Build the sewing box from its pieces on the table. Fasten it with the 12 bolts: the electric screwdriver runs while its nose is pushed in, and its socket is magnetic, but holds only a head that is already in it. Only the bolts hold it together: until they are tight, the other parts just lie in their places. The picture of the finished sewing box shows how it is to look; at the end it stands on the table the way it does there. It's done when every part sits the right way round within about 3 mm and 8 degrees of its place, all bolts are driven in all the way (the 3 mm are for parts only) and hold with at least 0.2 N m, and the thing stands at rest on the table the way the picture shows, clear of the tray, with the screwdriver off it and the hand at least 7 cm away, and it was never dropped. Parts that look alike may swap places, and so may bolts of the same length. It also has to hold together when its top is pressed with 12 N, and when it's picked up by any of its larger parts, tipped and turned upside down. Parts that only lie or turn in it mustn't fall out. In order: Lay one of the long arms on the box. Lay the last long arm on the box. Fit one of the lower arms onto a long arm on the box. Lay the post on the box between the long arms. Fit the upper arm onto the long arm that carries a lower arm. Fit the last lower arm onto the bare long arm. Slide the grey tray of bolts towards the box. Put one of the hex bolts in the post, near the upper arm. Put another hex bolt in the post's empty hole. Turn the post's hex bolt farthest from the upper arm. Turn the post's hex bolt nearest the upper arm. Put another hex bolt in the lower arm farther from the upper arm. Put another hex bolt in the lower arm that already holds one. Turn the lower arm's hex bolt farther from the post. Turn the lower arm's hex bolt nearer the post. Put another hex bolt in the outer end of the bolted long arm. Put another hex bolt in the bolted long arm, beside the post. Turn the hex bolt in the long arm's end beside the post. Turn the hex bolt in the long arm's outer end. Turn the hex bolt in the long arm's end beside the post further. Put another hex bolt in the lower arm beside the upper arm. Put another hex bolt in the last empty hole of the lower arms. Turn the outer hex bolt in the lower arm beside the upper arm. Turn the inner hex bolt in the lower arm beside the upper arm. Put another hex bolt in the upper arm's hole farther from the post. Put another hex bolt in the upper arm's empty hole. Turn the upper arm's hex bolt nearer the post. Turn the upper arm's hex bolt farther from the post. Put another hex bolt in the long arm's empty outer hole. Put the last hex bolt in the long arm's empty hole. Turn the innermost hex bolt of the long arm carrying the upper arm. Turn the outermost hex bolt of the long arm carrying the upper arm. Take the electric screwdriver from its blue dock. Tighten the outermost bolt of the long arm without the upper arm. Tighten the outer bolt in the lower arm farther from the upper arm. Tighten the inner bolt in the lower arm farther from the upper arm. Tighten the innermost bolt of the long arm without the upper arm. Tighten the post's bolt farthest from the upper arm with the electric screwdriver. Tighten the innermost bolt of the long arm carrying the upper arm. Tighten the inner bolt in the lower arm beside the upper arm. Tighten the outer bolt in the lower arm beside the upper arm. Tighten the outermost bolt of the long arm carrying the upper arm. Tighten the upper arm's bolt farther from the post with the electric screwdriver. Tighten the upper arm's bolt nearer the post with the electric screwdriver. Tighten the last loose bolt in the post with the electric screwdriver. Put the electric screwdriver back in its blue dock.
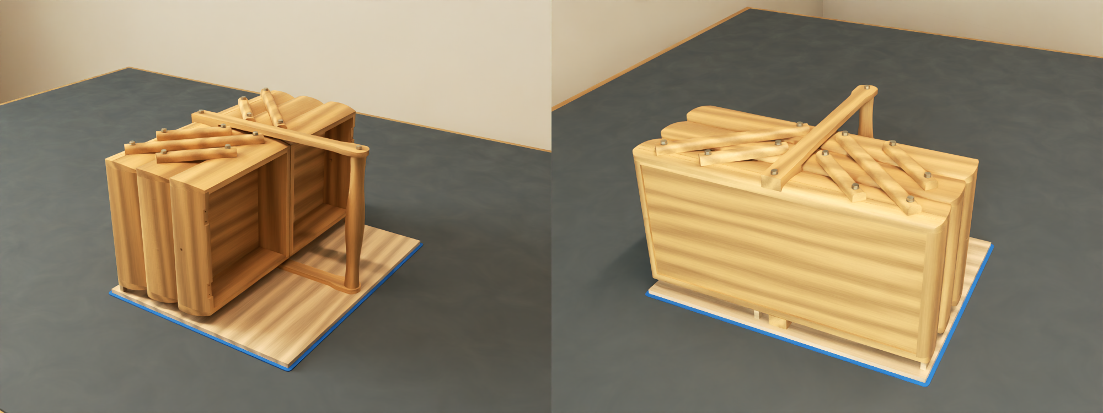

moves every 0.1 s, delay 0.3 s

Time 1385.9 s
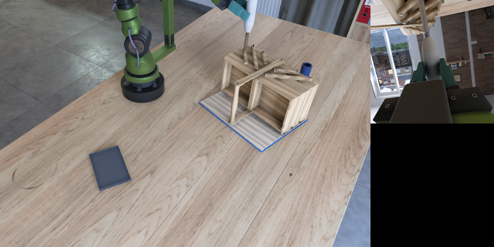C544 R555615501575539446558501581033e446562505

hold
hold
hold
hold
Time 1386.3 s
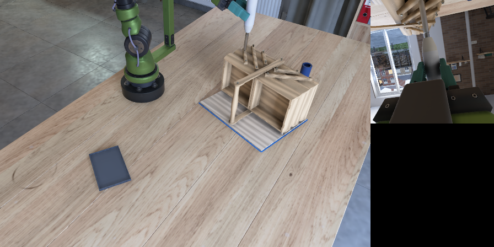C544 R555615501575539446558501581033e446562505

hold
hold
hold
hold
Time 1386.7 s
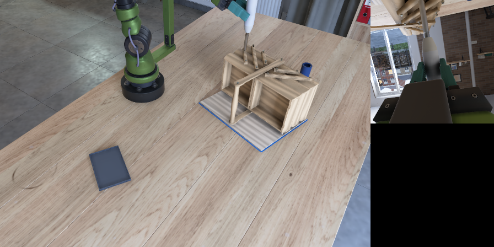C544 R555615501575539446558501581033e446562505

hold
hold
hold
hold
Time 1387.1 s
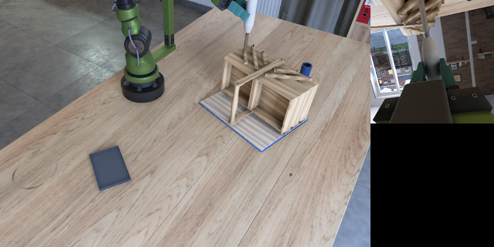C544 R555615501575539446558501581033e446562505

hold
hold
hold
hold
